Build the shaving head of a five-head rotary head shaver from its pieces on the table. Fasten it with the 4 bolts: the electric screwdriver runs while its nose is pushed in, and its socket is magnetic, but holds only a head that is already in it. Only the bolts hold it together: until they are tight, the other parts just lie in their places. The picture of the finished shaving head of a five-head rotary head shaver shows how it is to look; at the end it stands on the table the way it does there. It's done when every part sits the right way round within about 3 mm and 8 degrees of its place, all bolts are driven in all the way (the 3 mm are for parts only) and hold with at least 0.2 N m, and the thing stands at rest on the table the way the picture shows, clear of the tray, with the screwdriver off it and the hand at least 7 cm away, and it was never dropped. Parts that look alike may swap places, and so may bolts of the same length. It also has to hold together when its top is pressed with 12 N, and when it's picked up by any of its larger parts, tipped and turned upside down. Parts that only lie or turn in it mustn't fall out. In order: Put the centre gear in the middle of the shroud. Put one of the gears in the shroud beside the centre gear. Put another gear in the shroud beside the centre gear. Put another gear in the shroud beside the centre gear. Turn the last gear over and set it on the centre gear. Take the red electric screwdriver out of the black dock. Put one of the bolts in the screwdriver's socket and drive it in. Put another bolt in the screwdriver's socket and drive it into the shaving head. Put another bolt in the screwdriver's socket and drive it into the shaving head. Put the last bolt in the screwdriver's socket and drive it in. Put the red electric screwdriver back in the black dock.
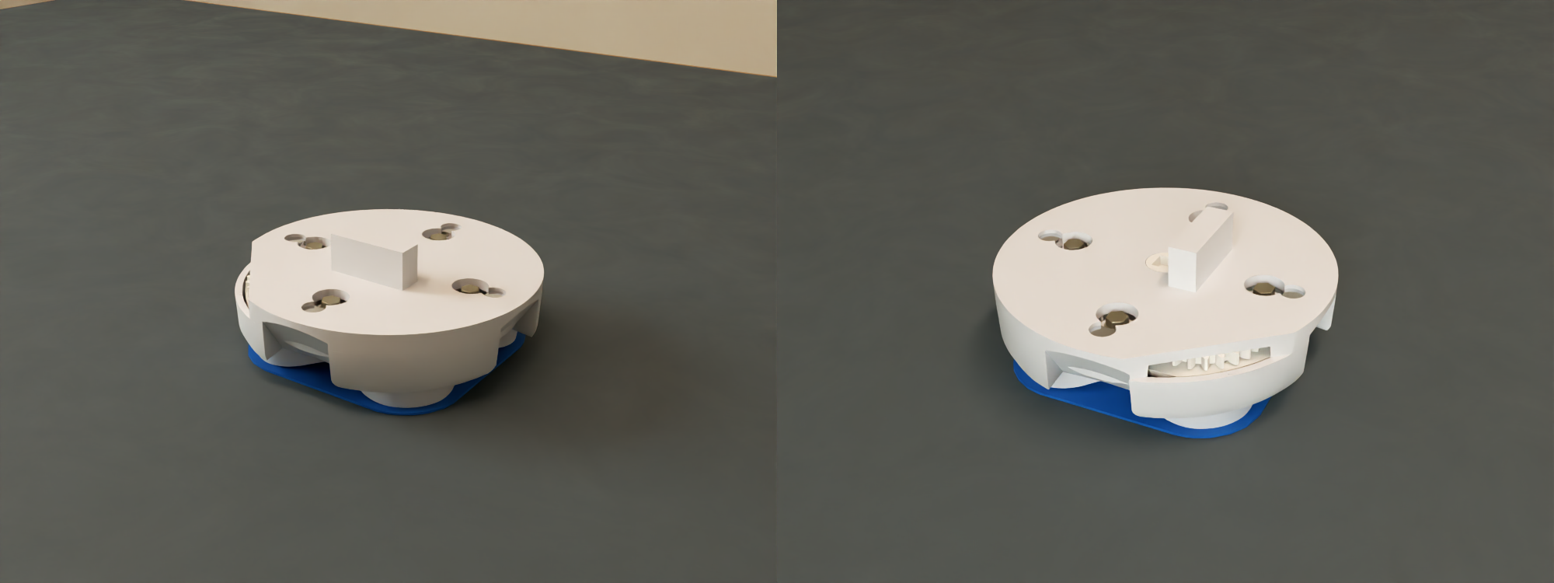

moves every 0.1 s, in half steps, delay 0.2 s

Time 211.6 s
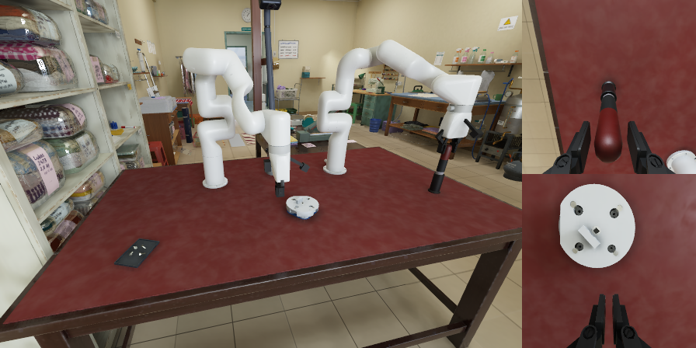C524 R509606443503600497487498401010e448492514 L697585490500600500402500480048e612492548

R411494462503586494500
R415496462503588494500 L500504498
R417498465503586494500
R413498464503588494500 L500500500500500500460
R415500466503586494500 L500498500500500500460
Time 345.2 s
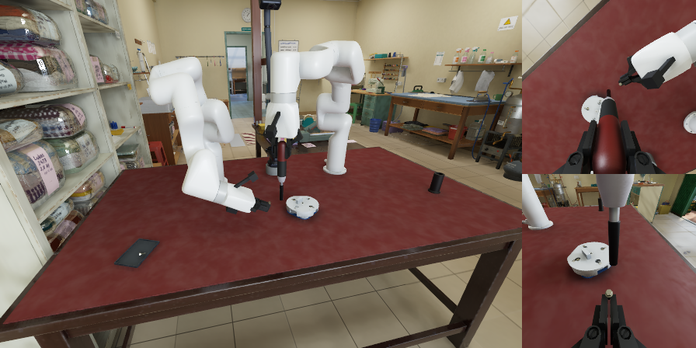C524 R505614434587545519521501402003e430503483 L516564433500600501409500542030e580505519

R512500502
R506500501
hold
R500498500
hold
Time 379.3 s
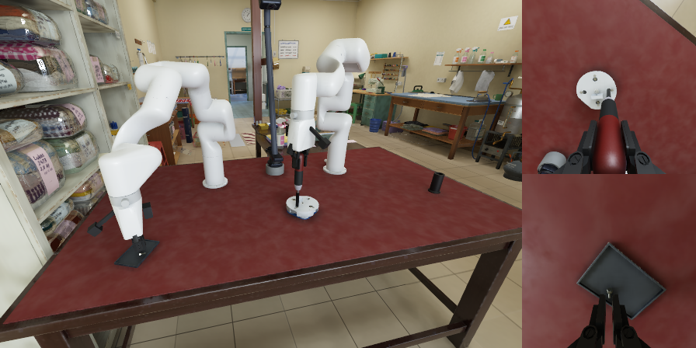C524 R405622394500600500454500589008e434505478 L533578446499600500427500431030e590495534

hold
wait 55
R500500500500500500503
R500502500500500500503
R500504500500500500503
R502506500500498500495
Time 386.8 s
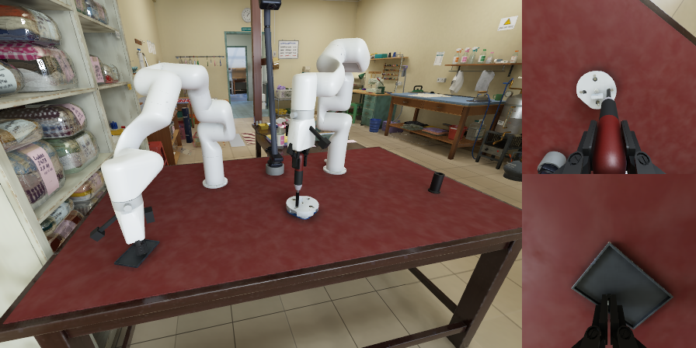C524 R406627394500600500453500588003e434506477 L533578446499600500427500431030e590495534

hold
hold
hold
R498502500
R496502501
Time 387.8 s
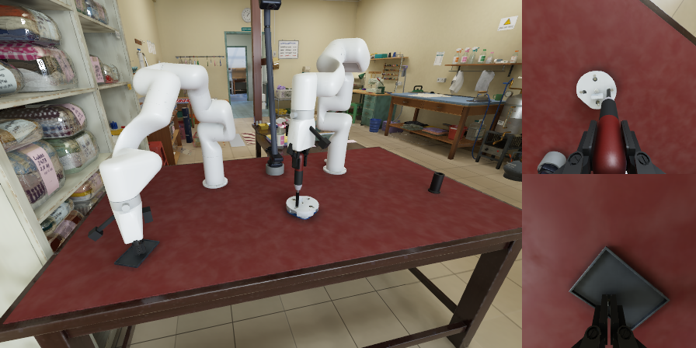C524 R403626395500600500453500588003e433506477 L533578446499600500427500431030e590495534

R493504505
hold
hold
hold
R500502502
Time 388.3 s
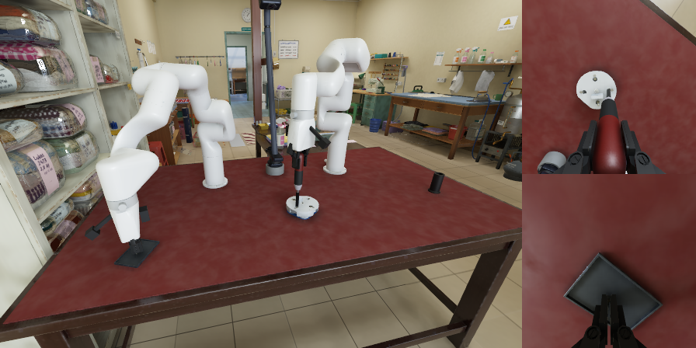C524 R401627395500600500453500588003e432506477 L533578446499600500427500431030e590495534

hold
hold
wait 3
L500496500
R502498502 L500494500
R504490503503500496500 L496484499
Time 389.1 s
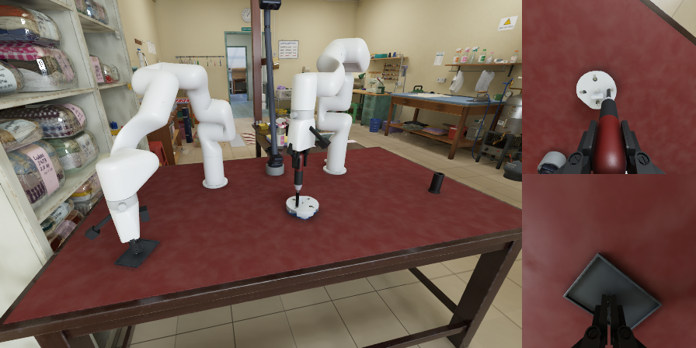C524 R401626396500600500453500588003e432506477 L533578446499600500427500431030e590495534

R508478499506500491500 L491476496500498500500
R512470500507500485500 L476464488500496500500
R516474503509500481506 L463460481500494500500
R511490506509500483500 L448458472500492500500
R510502502506500489500 L443462469500490500500
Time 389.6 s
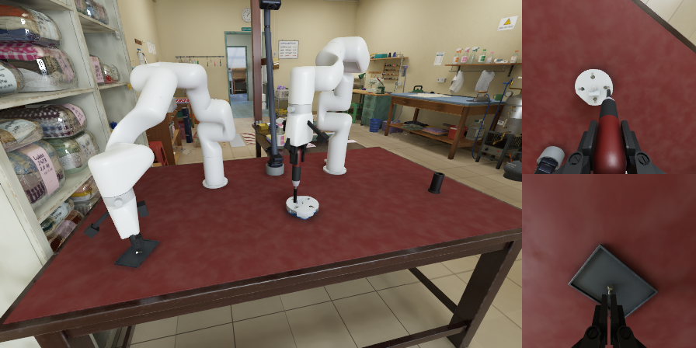C524 R404621396511599506453500588003e431506478 L527570443499600500430499429030e588496532

R504508503503500494500 L450470475500492500500
R502504498 L463476481498494500500
R496502499 L475484489
L489494496500498500500
L496496497
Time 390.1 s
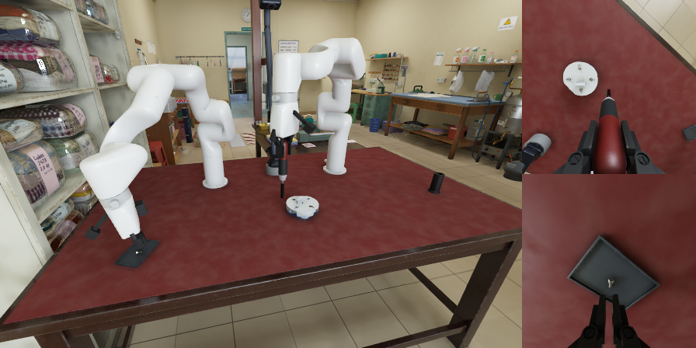C524 R405622397515599508453500588008e430507477 L517564438500600500434500425030e581502523

hold
hold
hold
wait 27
R500502500500502498500
R500504502503504496500
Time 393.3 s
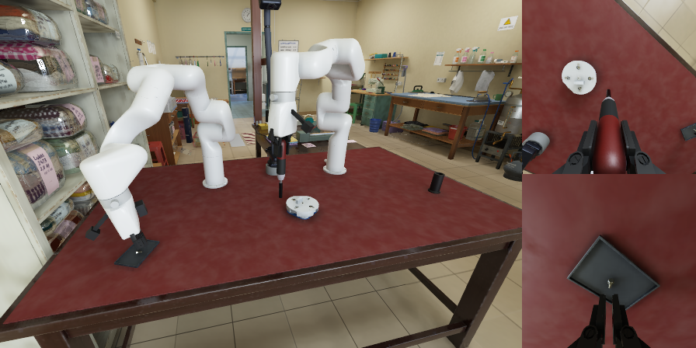C524 R405622397515599508453500588008e430507477 L516564437499600500434499425030e581502523

R500506502503508494500
R502508500504510491500
R502508500504510491500
R500510500503510492500
R498508500
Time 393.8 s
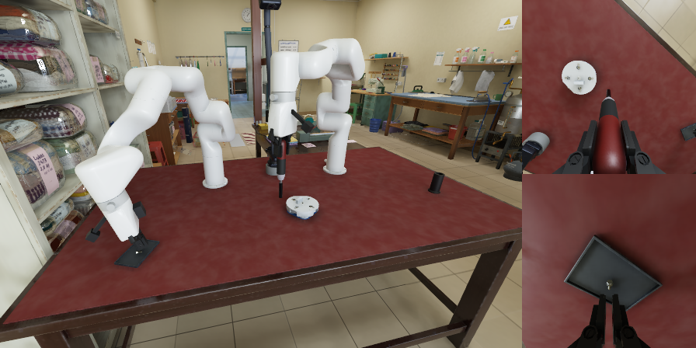C524 R405624397521597510459500591008e428509475 L516564438499600500434499425030e581502523

R498510502500502498500
R500510500
R502512500
R502508500
hold
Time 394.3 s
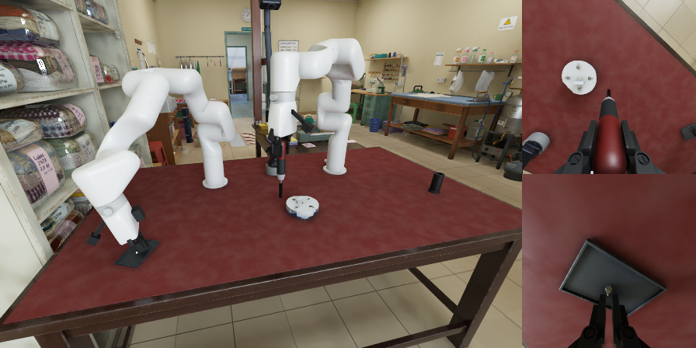C524 R405627397524597510462500592008e427510473 L516564438499600500434499425030e581502523

hold
R500500500
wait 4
R500502500
R500504500
R500504500
R500504500500500500495
hold
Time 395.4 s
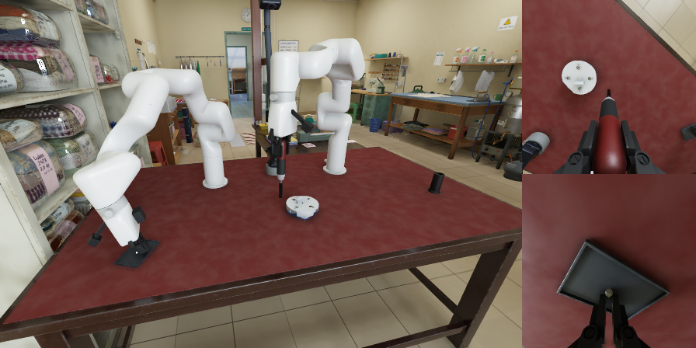C524 R405628397524597510462500592008e427510473 L516564438499600500434499425030e581502523

hold
hold
R500498500
hold
R500500500
R500506500
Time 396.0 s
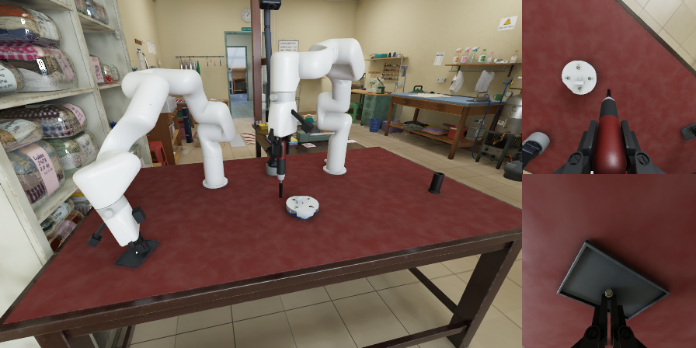C524 R405628397524597510462500592003e427510473 L516564438499600500434499425030e581502523

R502508500
hold
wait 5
Re510504492
hold
hold
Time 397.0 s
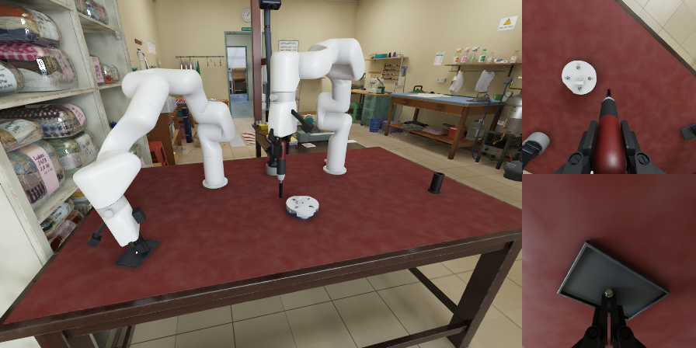C524 R405628397523597509462500592003e428511473 L516564438499600500434499425030e581502523

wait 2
R502506500
R502500500
R504490501500498498500
R511476504499492492500
R521460506495480483500
R538454513491468470500
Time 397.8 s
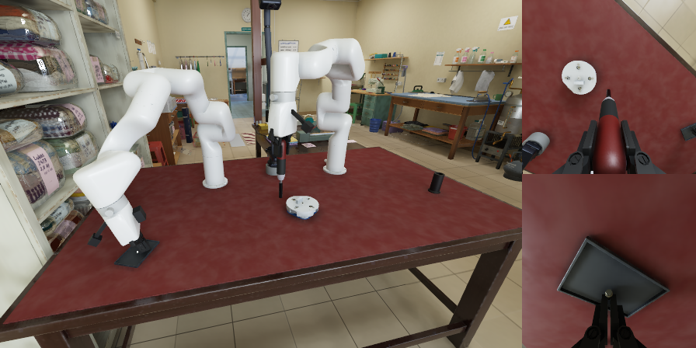C524 R406625397526596510459501591003e428510473 L516564438499600500434499425030e581502523

R561450521486452455500
R575452526478440443500
R586454530469436433500
R594458531462440430500
R596462534454444431500
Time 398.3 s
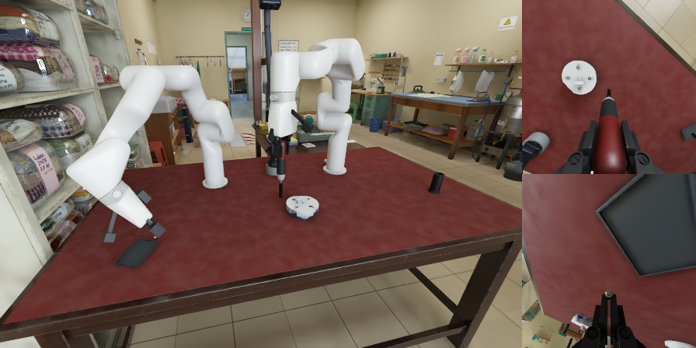C524 R426611404563576515431546555003e422507478 L516564438499600500434499425030e581502523

R593466535447450435500
R593470535441454445500
R595476535437458456500
R597482536432460470500
R591494535431462479500
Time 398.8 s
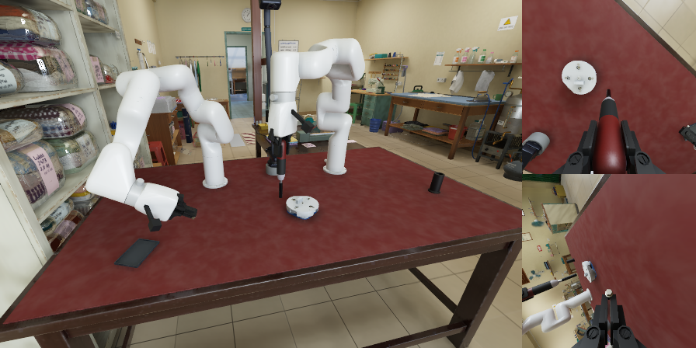C524 R449604413586548518452588495003e419507481 L516564438499600500434499425030e581502523

R595500535428462483500
R597508538428462483500
R593514537428462485500
R591520537429464485500
R590524532429466485500
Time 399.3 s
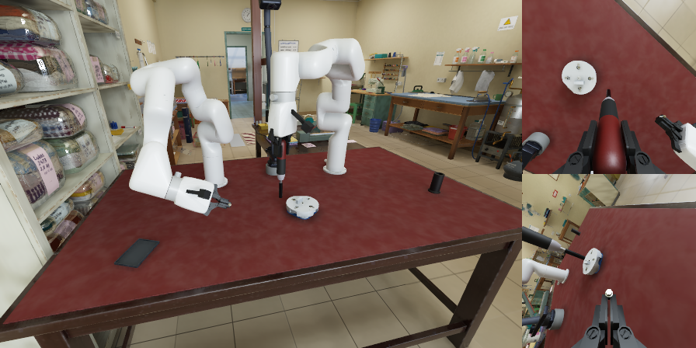C524 R475604423587545519482566427003e425501487 L516564437499600500434499425030e581502523

R586528532431466488500
R586528530435468488500
R579528526445472490500
R573524521461480493500
R560516515476490496500
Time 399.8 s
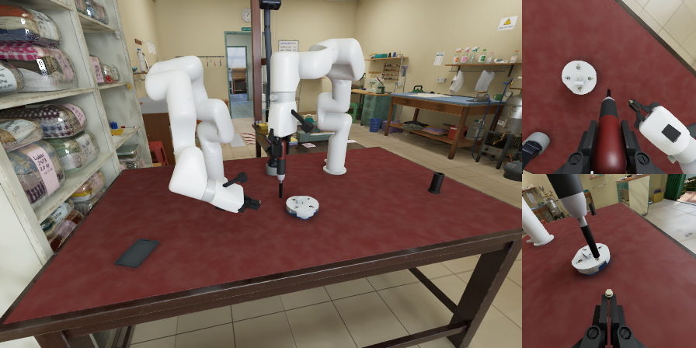C524 R498612432587545519515512402003e430501485 L516564438500600500434499425030e581502523

R543508510488496498500
R530502505
R516500503
R506500501
hold
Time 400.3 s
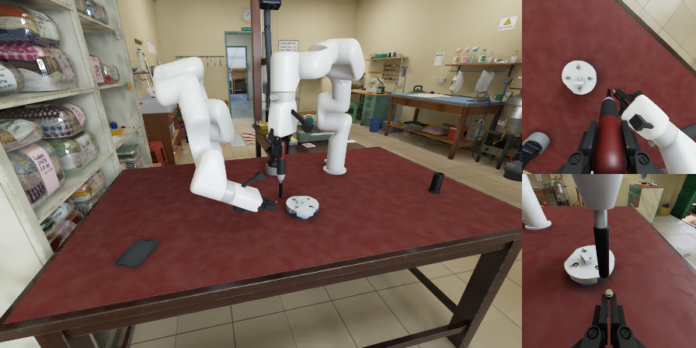C524 R509614434587545519521500402003e432502483 L516564438499600500434499425030e581502523

hold
hold
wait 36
L498498500
L494500497
L492502497
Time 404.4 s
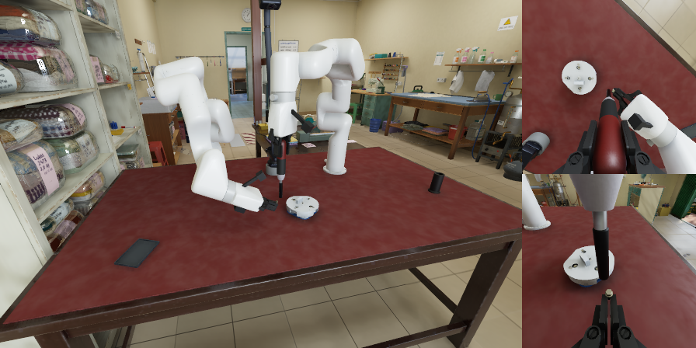C524 R509614435587545518520500402003e432502483 L516564437499600500434499425030e581502523

L492502497
L491500494
L491500492
L493502493
L493500495
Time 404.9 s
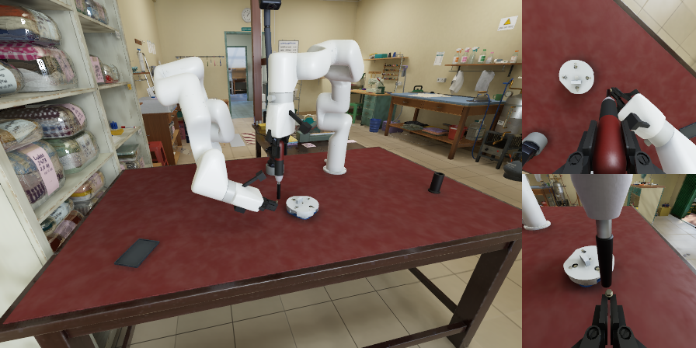C524 R509614435587545518520500402003e432502483 L514565436500600500434500425030e580504521

R500498500 L494502497
hold
L498502498
hold
hold
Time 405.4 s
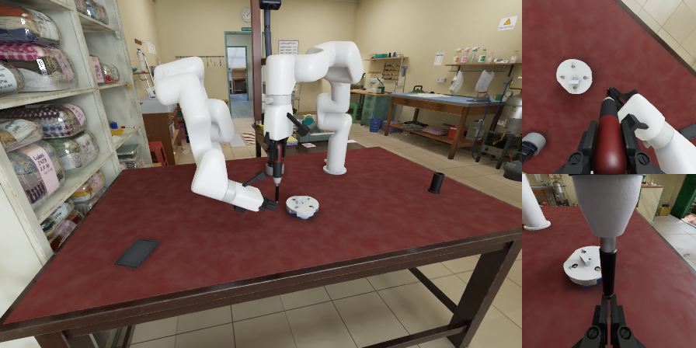C524 R509614435587545518520500402003e432502483 L513565435499600500434499425030e579505520

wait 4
L500500500
L500502500500504500500
L500502502500518500500
L500504502500530500500
L500504500500536500500
L500506500500538500500
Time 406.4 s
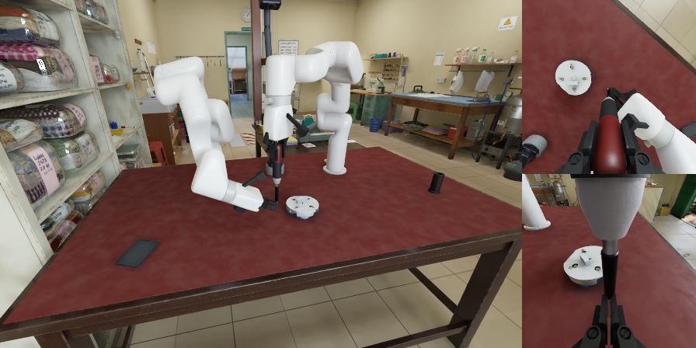C524 R509614435587545518520500402003e432502483 L513566435499600499426499433030e579505519

L500504500500536500500
L502504500500536500500
L500502500500538500500
L500502500500538500500
L500502500500538498500
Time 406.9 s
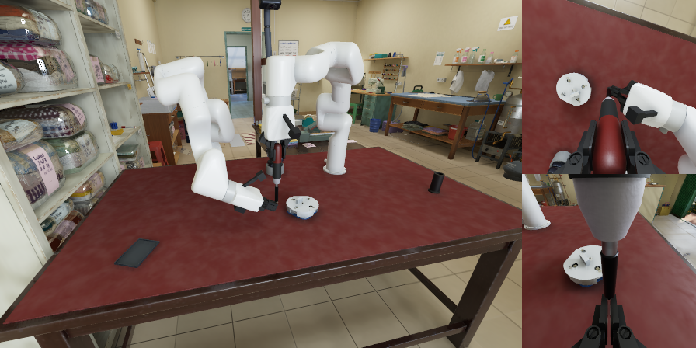C524 R509614435587546518520500402003e433502483 L513566435499600500407499464030e580505519

L500504500500536500500
L500502500500536500500
L500502500500538500500
L500502500500536498500
L500502500500536500500
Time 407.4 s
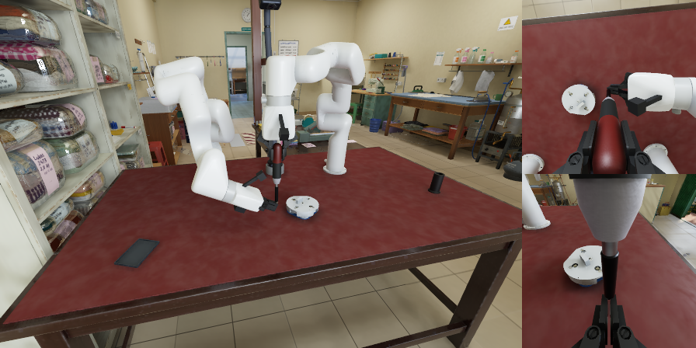C524 R509614435587546518520500402003e433502483 L512566435499600500400499496030e580505518

L502502500500536500500
L500502500500538500500
L498502500500538500500
L500500500500530500500
L500500500500504500500
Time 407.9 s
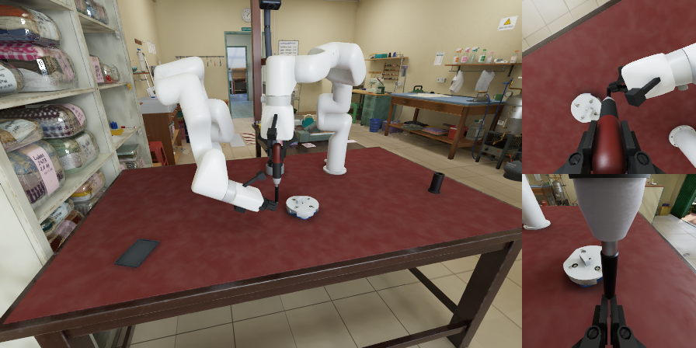C524 R509614435587546518520500402003e433502483 L512566435499600500406499535030e581505517

L500500500500482500500
L500500500500484500500
hold
hold
hold
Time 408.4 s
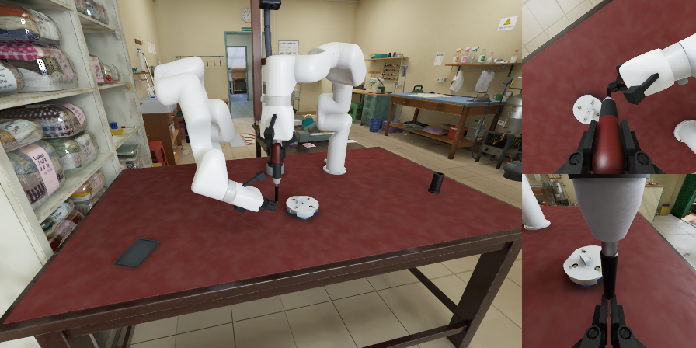C524 R509614435587546518520500402003e433502483 L512566435499600500405499531030e581505517

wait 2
L500502500
L502502500500490500500
L502502500500476500500
L500500500500466498500
L500500500500462498500
L500500500500462500500
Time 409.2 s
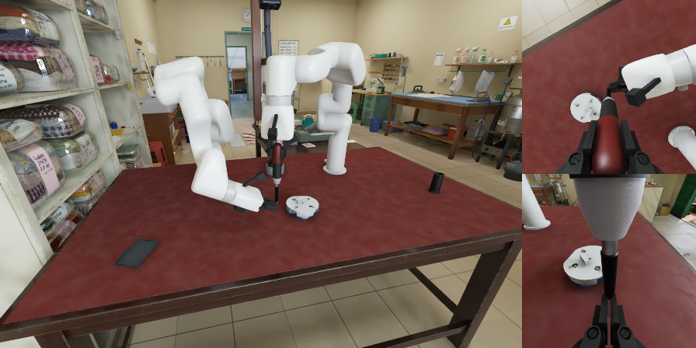C524 R509614435587546518520500402003e433502483 L513566435499600500401499516030e581505518

L500502500500464500500
L500502500500464500500
L500500500500464500500
L502498500500464500500
L500496500500464500500
